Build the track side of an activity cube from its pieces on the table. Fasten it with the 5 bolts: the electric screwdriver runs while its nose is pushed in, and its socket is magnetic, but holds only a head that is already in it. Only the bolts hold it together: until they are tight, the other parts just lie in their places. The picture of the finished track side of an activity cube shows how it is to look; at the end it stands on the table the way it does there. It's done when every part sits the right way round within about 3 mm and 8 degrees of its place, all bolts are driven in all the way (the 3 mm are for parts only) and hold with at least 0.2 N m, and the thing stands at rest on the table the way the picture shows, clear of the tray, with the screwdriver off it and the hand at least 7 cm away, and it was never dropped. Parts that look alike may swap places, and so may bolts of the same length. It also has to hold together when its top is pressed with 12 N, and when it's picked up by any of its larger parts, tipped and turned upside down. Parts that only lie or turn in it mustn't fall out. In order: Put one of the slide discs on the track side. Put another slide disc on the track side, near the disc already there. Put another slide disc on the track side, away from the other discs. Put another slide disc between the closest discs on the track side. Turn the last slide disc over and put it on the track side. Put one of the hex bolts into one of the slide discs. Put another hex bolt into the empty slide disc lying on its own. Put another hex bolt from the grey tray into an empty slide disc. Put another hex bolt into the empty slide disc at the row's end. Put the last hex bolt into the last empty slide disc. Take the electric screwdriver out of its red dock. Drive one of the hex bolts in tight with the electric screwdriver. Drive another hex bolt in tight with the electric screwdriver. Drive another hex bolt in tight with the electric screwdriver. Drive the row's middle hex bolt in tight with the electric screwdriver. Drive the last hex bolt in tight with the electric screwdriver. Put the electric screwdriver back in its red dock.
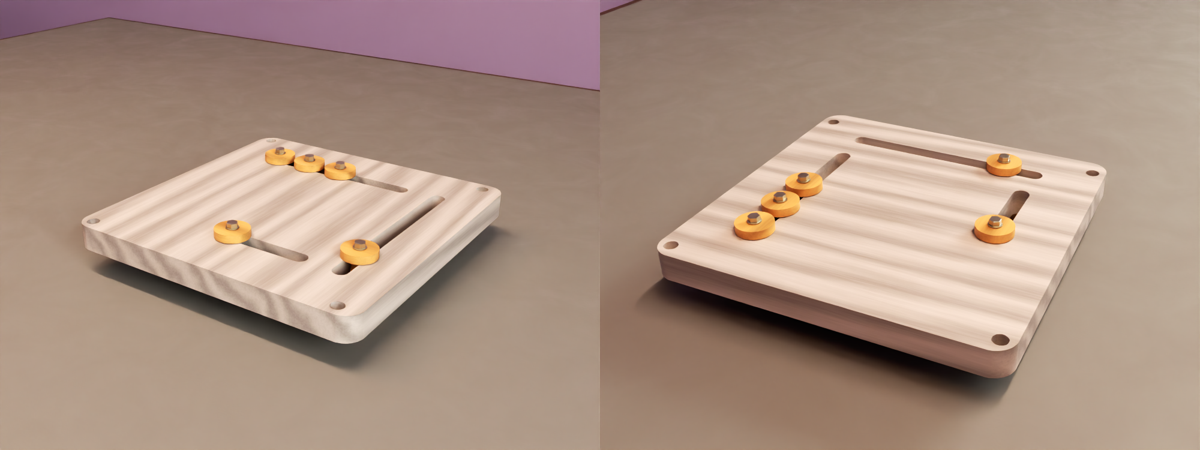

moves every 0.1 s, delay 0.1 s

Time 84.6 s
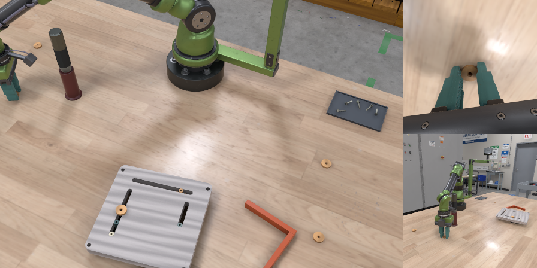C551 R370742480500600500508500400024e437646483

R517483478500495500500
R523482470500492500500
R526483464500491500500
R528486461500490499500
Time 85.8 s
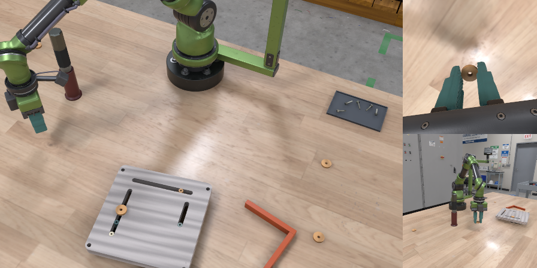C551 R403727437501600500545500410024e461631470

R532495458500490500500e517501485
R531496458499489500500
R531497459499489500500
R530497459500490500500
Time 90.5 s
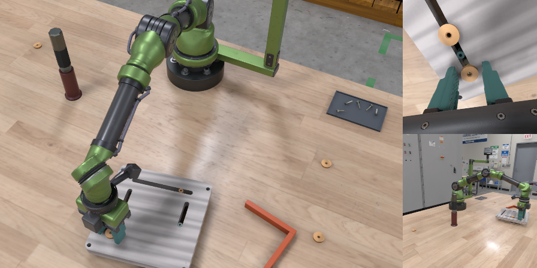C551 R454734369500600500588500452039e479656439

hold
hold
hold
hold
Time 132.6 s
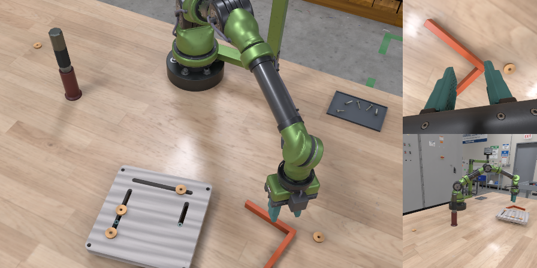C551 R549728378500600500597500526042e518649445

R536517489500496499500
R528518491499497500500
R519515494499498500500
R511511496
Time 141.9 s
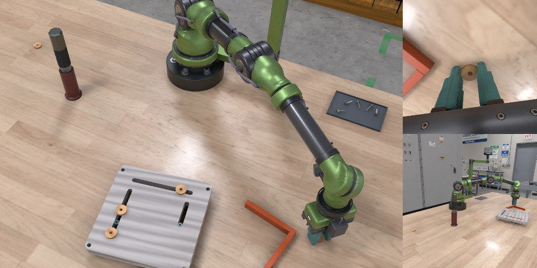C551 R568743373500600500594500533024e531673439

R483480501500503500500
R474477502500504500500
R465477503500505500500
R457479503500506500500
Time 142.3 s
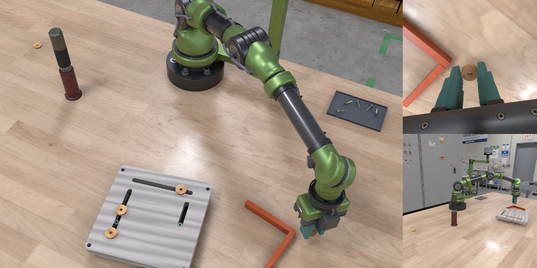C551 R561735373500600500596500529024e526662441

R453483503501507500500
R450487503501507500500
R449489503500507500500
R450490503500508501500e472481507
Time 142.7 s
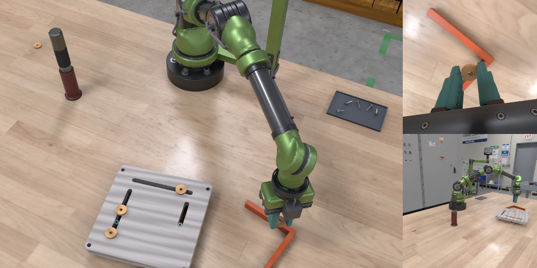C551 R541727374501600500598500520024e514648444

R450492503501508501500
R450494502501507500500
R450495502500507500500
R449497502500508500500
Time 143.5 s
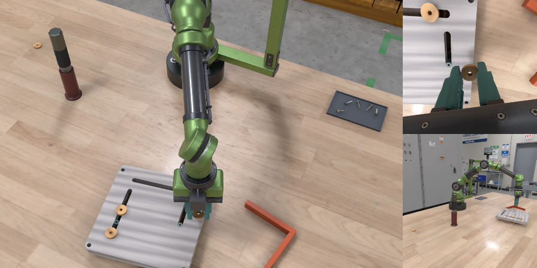C551 R498723375500600500600500498024e494639448

R449502501500508500500
R450504501500507500500
R451506502500507500500
R455510502500507500500
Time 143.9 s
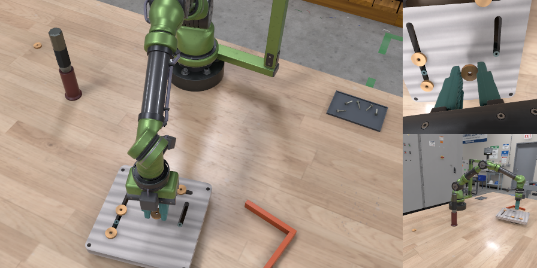C551 R476723375500600500599500486024e485640448

R459513502500506501500
R469515502500505501500
R479515501
R488513501500502500500
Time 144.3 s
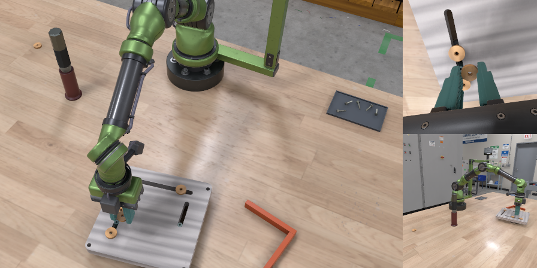C551 R459729376500600500597500477024e478645447

R495509500
R499506500
R500503500
hold
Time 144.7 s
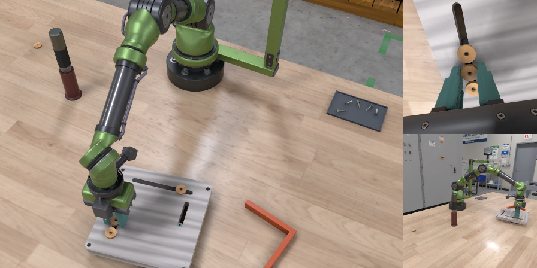C551 R456733376500600500597500476024e476647446

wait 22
R500501499
hold
R500501499
hold
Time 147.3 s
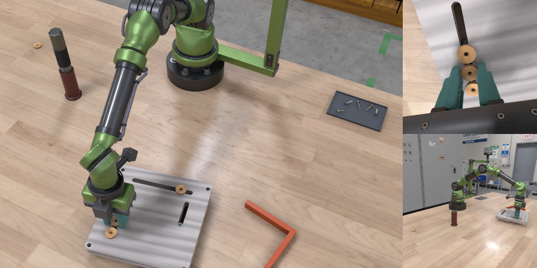C551 R456733376500600500597500476024e476647445

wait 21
R500500500500500500514
R500500500500500500509
hold
hold
hold
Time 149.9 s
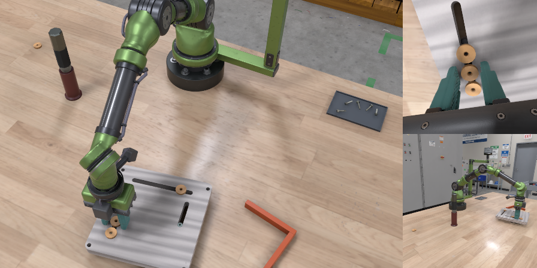C551 R456733376500600500597500476038e476648445

hold
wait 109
R500496500
R500490501
R499480503499501500500
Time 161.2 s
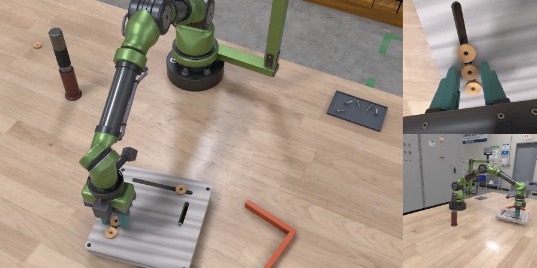C551 R456732376500600500597500476033e476647445

R497471506499502500500
R494463511498504500500
R491459518498506501504
R487458525497508501500
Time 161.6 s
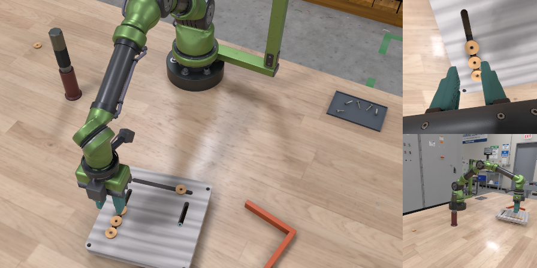C551 R454719379499600497596500471033e477640450

R484460530497509501500
R481464534496511502500
R480468537496512502505
R478471540496513502500
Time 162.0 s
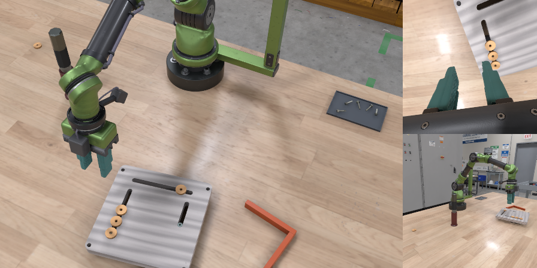C551 R447702393496600492591500458039e478627464

R478474541495513503500
R477477543495514503500
R477479544496514504500
R476482545496514504500
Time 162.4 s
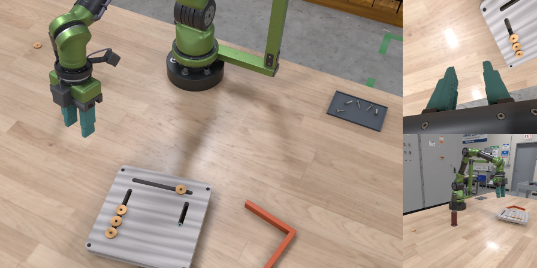C551 R437691411490598486580500440039e482618481

R476485546496514504500
R476488547496515504500
R476490547496515505500
R475491548496515506500
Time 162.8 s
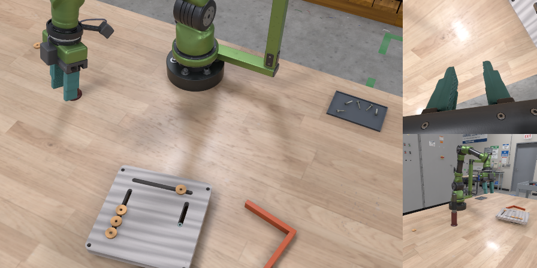C551 R426685430480596482565500424039e488613495

R475491549497515506504
R475494550497515505500
R474497550497516506500
R474497549498516506500
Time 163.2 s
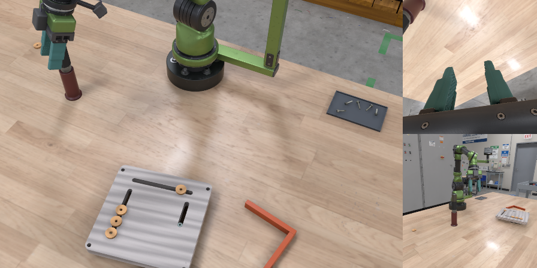C551 R415682452468593483547499412043e494612506

R474497548498516506500
R474501549498516507500
R474505550499516507500
R474507550499515507503
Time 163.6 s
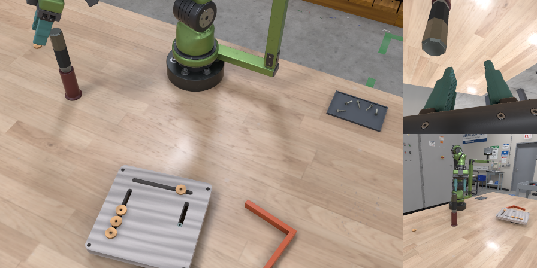C551 R403682472456589489525500403043e497612511

R475508550499515507500
R475511549500516507500
R474513548500516507500
R475516547501515507503
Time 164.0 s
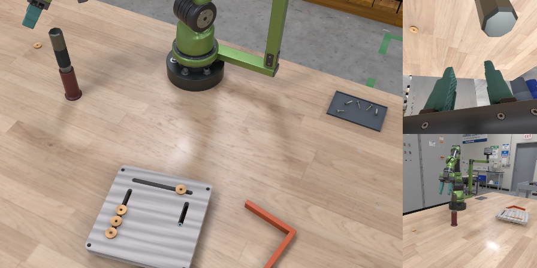C551 R392686494445584499502500400046e496612511

R477518547501515507495
R478523545501514506500
R479528543501514506500
R480533540502513506500
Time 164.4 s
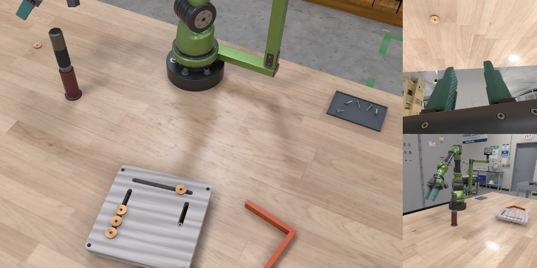C551 R382695513439578512480500402041e487612506

R481536536502511505500
R483540532502510504500
R486543528501509504500
R489546520501507504500
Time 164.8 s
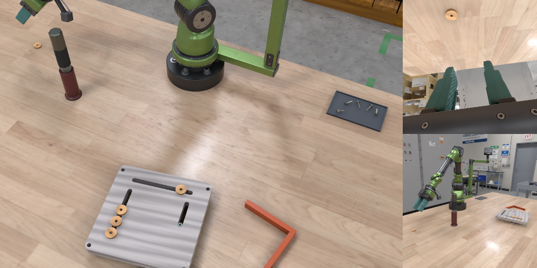C551 R374711528437574524464500407041e470617498

R492548516501505503500
R495544509501503501500
R498537505501502501500
R499525502
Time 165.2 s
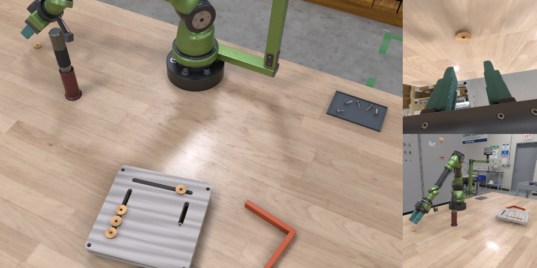C551 R371730535436571530458500409041e451628491

R500515501500501500500
R500507500
hold
hold
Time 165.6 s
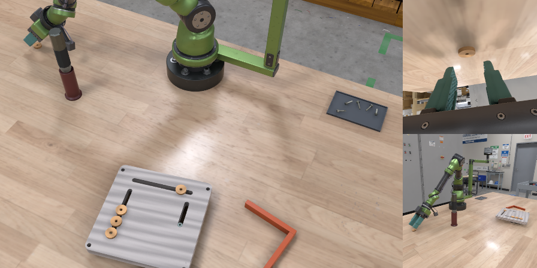C551 R371736535436571531456500410041e446634488

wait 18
R500500500500500500497
R500503500500500500509
R499506500
R499509501500500500497
R500511501
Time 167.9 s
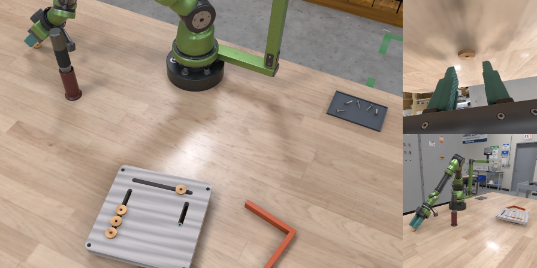C551 R371737535436571531457500410038e445635488

R501509500
R500505500500500500497
R500502500
R500501500500500500497
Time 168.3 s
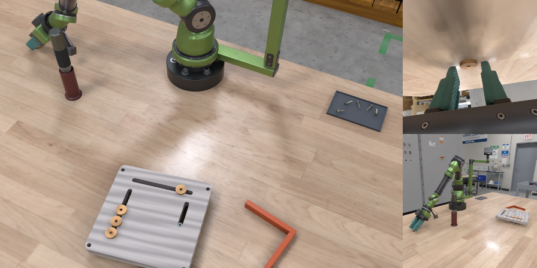C551 R371741535436571530457500410034e443637487

hold
R500500500500500500497
hold
R500500500500500500497
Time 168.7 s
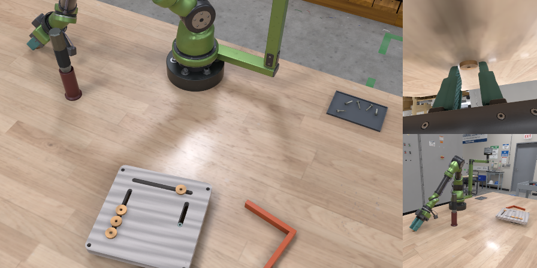C551 R371741535436571530457500410028e442637487

hold
R500500500500500500497
hold
hold
R500500500500500500496
R500500500500500500509
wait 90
R500499500
R500496500
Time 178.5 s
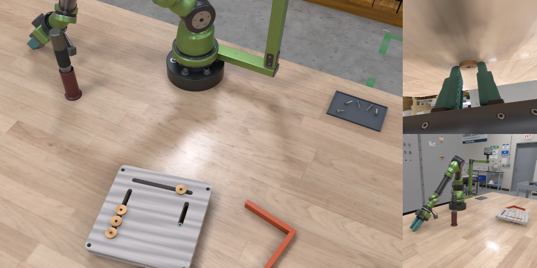C551 R371741535436571530457500410025e442637487

R500491500500499500500
R501481499
R502471497500499499500
R504461494499498499500
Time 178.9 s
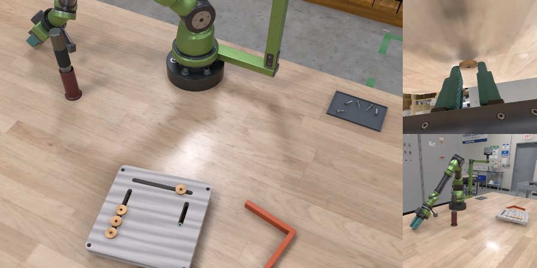C551 R371737535436571530457500410025e445634489

R507454492499496498500
R511451488499494498500
R515451484499493497500
R519453479499491496500
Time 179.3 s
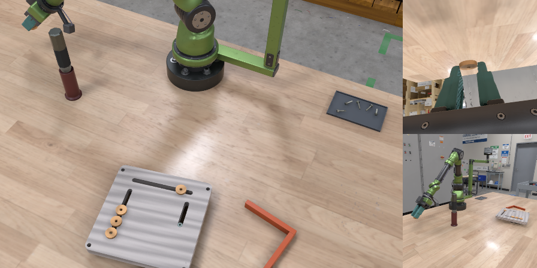C551 R374718532436573525463499407025e462621495

R522457475499489495500
R525461471499488495500
R528465467499487494500
R530469465499486493500
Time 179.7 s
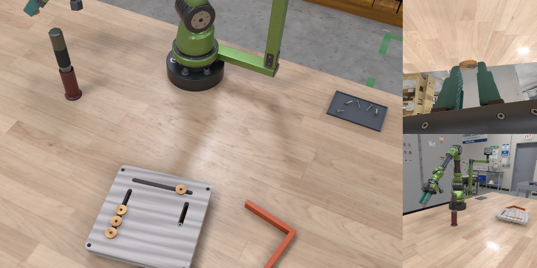C551 R384699521438577515477500403025e485613506

R532473464499485493500
R534478462499484492500
R535482460499483492500e530503511
R535484459500483492500
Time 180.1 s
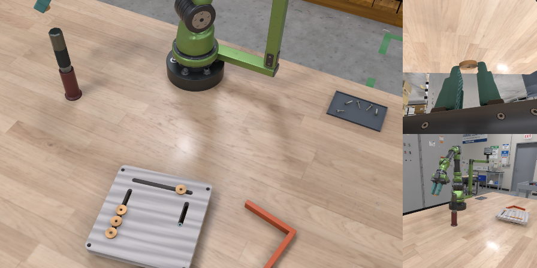C551 R398687507444583501498501400025e503612513

R536485459501483492500
R536488458501482492500
R536491458501482491500
R537494457502482492500
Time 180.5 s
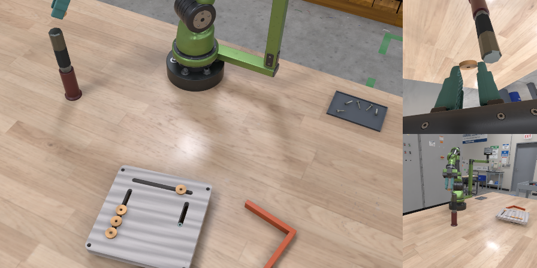C551 R413680490454588490524501403025e512614518

R538495457503482492500
R539498458503482492500
R539501459503482492500
R538503459504483493500
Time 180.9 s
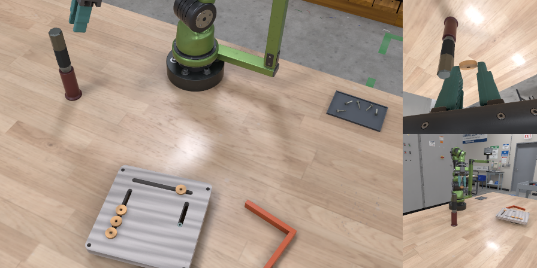C551 R430678472468593483548501412025e514615521

R536505458504483494500
R536509458504483494500
R537513459505483494500
R536516459505484494500
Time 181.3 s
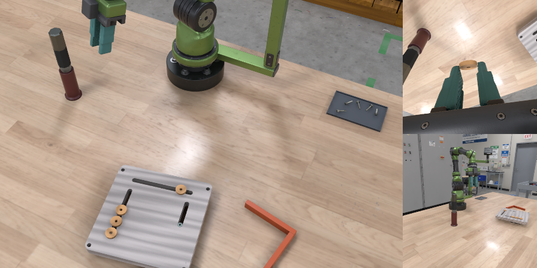C551 R446680455481597483569501427025e510614520

R534518460505484495500
R533521461505485496500
R533524463504486496500
R531528465504486496500
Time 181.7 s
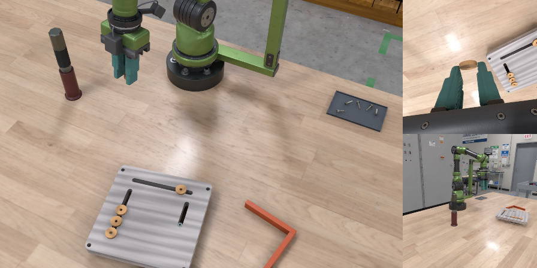C551 R461688438492599489584501446025e501612511

R527531467504487497500
R524535470504489498500
R522538472504490498500
R519543474503491498500
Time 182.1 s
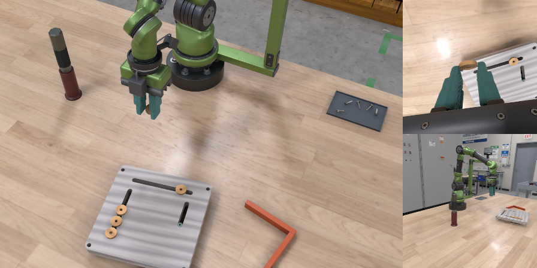C551 R473701424498600495593500462025e492613496

R515546477502492499500
R511546481501494500500
R507543483501496500500
R503536486
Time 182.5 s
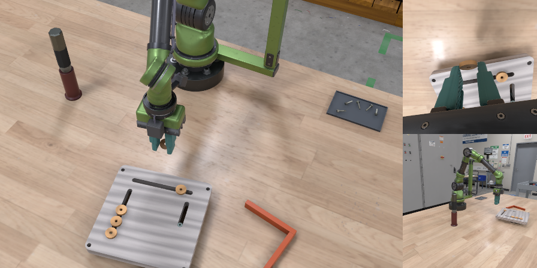C551 R481720414500600499596500474025e485618478

R501528490500499500500
R500517494
R499509496
hold
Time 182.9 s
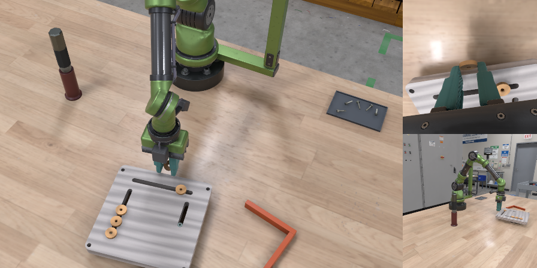C551 R482732410500600500597500476025e482624468

hold
hold
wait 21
R500500499
R500500498
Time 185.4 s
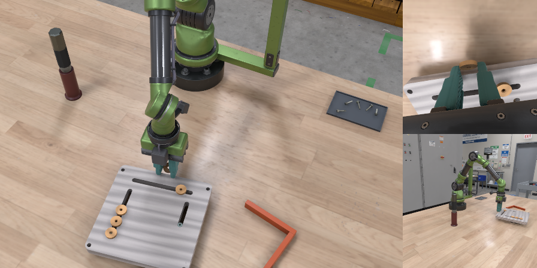C551 R482733409500600500597500476025e482624468

R499500497
R499499496
R499498495
R499497495
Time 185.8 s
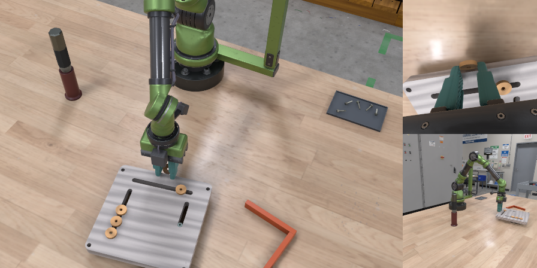C551 R481733408500600500597500476025e482625467

R498497494499500500500
R498498493496500500500
R498499493492500502500
R498499493488500503500
